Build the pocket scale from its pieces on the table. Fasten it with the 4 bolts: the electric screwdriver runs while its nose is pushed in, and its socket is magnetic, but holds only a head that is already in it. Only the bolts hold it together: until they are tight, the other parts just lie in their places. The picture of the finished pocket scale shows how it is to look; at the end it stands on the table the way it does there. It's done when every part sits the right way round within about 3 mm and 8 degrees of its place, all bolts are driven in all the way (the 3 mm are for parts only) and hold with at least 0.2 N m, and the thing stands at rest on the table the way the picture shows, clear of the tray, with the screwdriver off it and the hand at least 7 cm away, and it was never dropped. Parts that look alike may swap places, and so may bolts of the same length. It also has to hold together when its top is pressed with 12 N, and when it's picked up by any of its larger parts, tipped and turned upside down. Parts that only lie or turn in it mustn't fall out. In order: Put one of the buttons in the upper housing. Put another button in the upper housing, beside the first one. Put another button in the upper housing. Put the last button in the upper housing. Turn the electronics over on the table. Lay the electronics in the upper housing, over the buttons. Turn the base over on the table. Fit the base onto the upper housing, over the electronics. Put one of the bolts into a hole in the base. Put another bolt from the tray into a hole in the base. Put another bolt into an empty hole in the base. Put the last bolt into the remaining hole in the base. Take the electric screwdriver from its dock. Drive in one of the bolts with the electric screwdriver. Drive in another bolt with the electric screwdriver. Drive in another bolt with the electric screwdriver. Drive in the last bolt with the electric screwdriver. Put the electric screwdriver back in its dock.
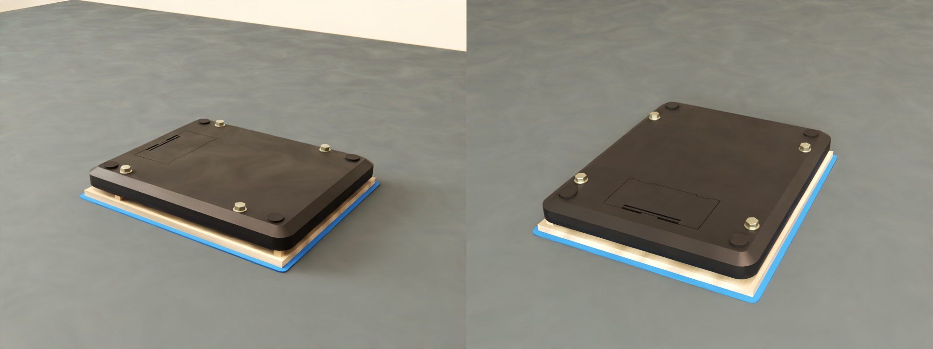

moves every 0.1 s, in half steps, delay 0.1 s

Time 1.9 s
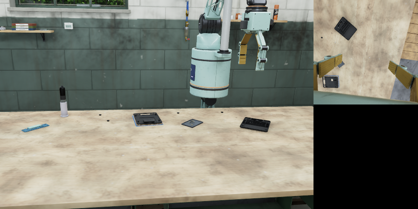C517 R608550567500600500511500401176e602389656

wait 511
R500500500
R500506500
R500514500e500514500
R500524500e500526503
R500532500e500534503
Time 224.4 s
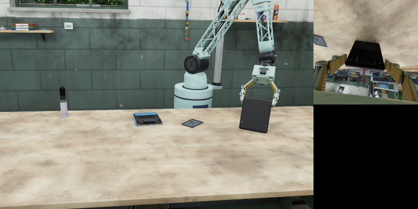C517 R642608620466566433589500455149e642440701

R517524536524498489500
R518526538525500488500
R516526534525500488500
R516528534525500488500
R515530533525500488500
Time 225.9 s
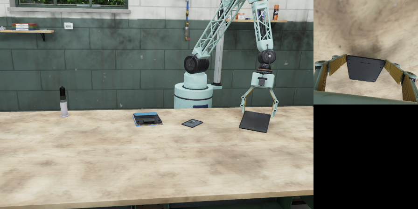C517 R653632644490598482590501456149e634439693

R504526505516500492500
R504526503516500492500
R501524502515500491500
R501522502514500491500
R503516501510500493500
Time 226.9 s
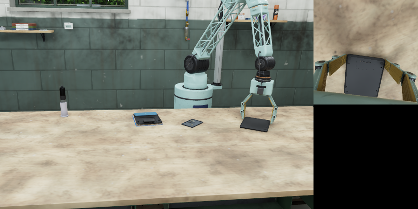C517 R654641645499600500590501456149e632446679

hold
hold
hold
R500506500501502497515
R500506500501502497511
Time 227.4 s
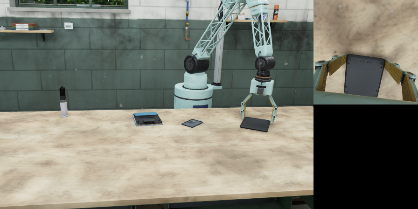C517 R654641645499600500590501456149e632446680

R500506500501500497500
hold
hold
hold
hold
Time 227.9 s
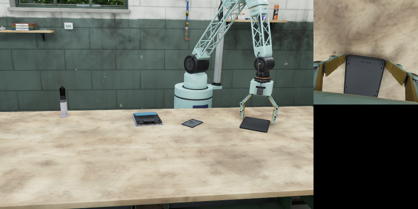C517 R654642645500600500589500455160e631446679

hold
R500498500500500500510
R498492501
R496486497
R493480486
R487478473
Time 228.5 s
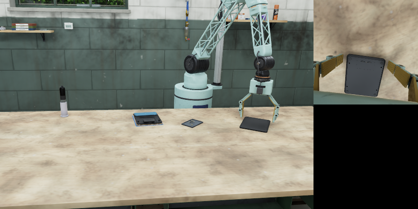C517 R654640645500600500589500455170e630445680

R480478458
R475482448
R475488448
R478490453
R484494466
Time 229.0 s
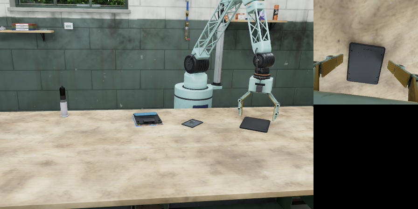C517 R649634634501600501590500455170e623444677

R489496481
hold
R499500498
hold
hold
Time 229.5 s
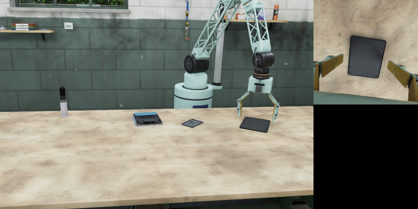C517 R646634629501600501589500455170e621444675

hold
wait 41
R500500500500500500490
R500504500
R500508500502500499500
R500514500504500498500
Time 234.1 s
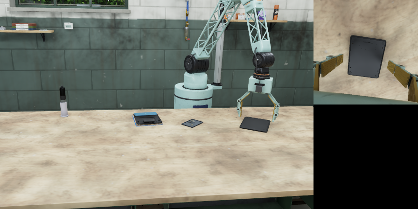C517 R646634629500600500589500455167e621444675

R500518500505500497500
R501518502
R501518502
R501516502
R500516500
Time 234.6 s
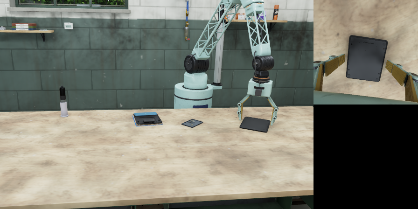C517 R646638629501600503589500455160e622447671

R498510501
hold
R499502498
hold
R500500500502500499481
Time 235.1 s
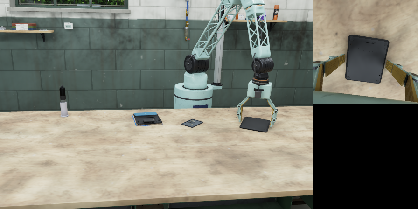C517 R646641629502600503589500455160e622449669

hold
R500500500500500500500
hold
hold
hold
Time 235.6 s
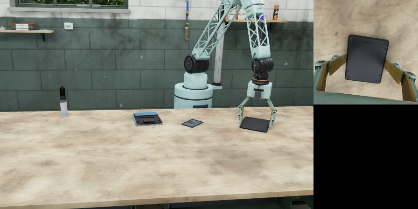C517 R646641629502600504589500455149e622449669

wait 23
R500498500
R500494500
R499484498500502500500
R496474500
R487468500500506500500
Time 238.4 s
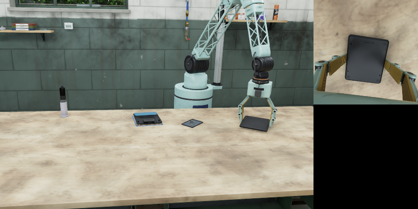C517 R646638629502600504589500455149e622448670

R473466499501514502500
R456468501501522502500
R441474501501528502500
R428480501501532502500
R422482499502536504500
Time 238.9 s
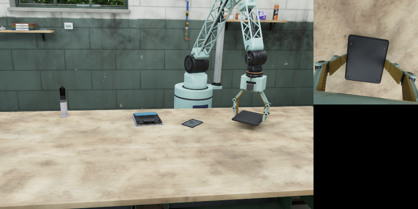C517 R635630629503600503579500438149e613441676

R418482499502536504500
R417486497500536504500
R415490498501536506500
R415490502501536506500
R414492505501536506500
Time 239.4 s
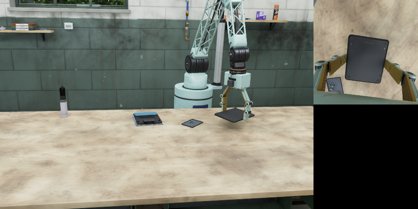C517 R612626628503600503553501415149e598437677

R414490505501536506500
R412492506501536506500
R411494509500536504500
R411496509500536504500
R412494510501536506500
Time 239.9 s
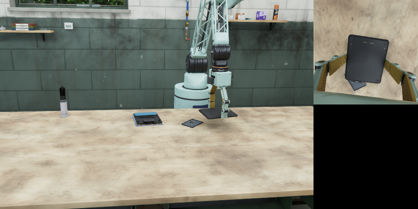C517 R588624630503600502520501402149e583434680

R412494510501536506500
R411494513501536506500
R408496517501536506500
R407500519501536506500
R406502522503536505500
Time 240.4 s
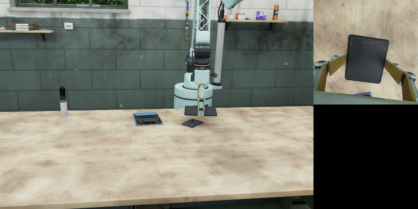C517 R563623634503600501485501401149e568432683

R406502522503536505500
R406502522501536506500
R407504524501536506500
R410504525501534506500
R412504524503534505500
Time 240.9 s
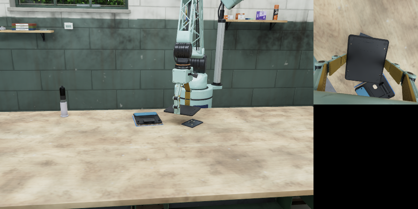C517 R538624640503600500451502413149e552432686

R414504525503536505500
R414506525503536505500
R416508528501536506500
R419512529501536506500
R420512533503536505500
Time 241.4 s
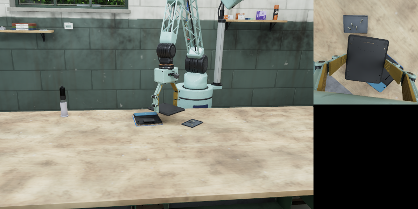C517 R514626648503600500424502434149e538433690

R423514534503536505500
R423514534503536505500
R423514534503536505500
R428512530502534504500
R439512525502530504500
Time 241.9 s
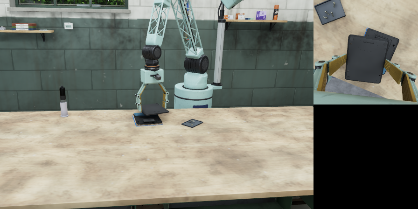C517 R493629657502600500407502465149e523436694

R456510519502522504500
R470506512503514505500
R483502506500506504500
hold
R498500501501500502500
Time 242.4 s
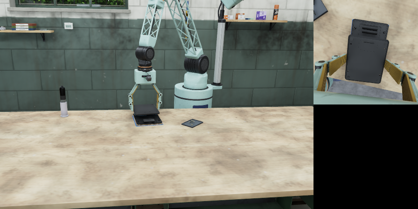C517 R484631661501600499402500479149e516438696

hold
hold
hold
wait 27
R502500490
R505504478
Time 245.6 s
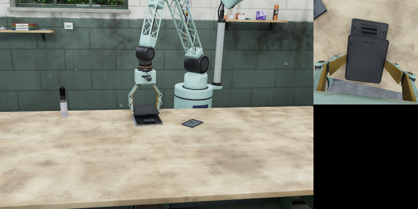C517 R484631661500600500402500479149e516438695

R510508460
R514510445
R514512440498500501500
R512514446
R510514464
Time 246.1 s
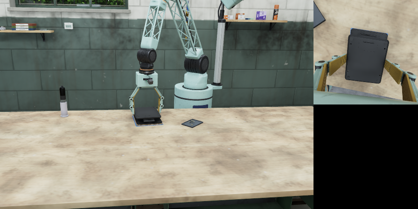C517 R487633649499600501402500479149e518442687

R506516484
R500512496
R500510500
R500508500
R500508500
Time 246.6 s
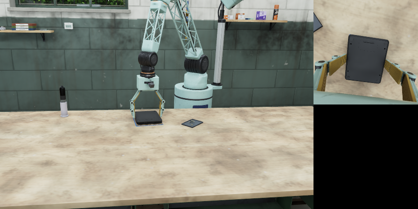C517 R488637644499600499402499480149e517444683

R500506500
R500506500
R498506501
R497506504
R497506504500500500500
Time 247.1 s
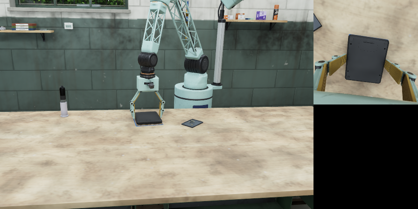C517 R488638644500600499402499480149e516445682

hold
R498504501
R500504500
R504504498
R503504496
R503504496
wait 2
R500502500
hold
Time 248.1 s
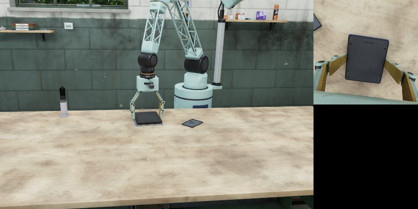C517 R488638644500600500402500480149e516445682

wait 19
R500502500
hold
R500500500
R500500500500500500515
R500500500500500500511
hold
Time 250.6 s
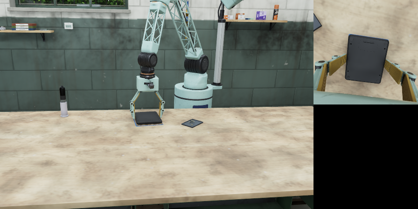C517 R488638645500600499402500480149e516445682

hold
hold
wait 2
R500496500
R502490499
R500480500
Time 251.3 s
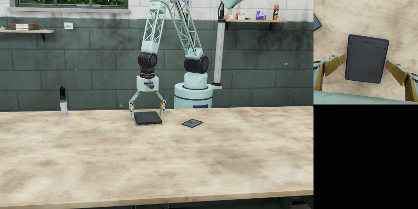C517 R488638644500600499402500480160e516445682

R498472501
R498466501
R499466498
R499474498
R500484500
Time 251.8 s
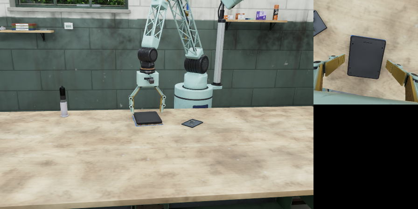C517 R488630645500600499402499480160e520440688

R501494502
hold
hold
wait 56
R504498498502496499500
R507494497502490499460
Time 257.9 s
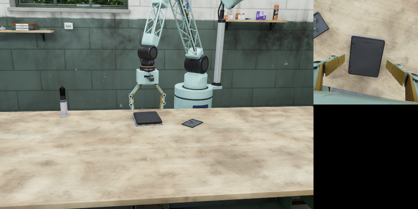C517 R488628645500600499402500480160e521439689

R513492494502482499460
R519490493504476498460
R522486490507470497460
R524484489506466495460
R526484490506464495469
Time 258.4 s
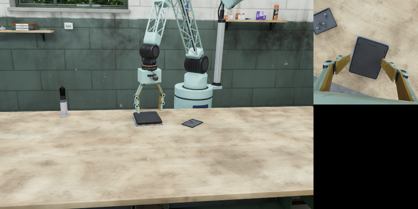C517 R492626643501600503408502461120e525438688

R527486492506464495500
R527488492506464495500
R527488492506464493500
R529488491507466492500
R525490493507466492500
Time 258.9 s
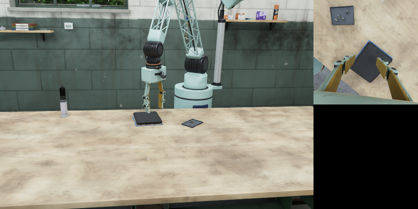C517 R499622640503600509427509432090e530438686

R526492490507466492500
R524492491507466492500
R526492490507464492500
R527492492507466492500
R526492490508466489500
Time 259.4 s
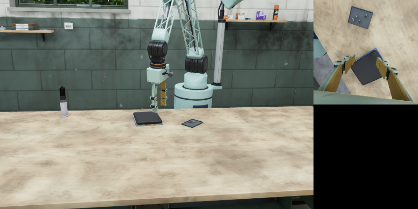C517 R506619638505598518455518413090e534438682

R525494488508466489500
R524496491508466489500
R527496492508466489500
R524498491508466489500
R524498491508466489500
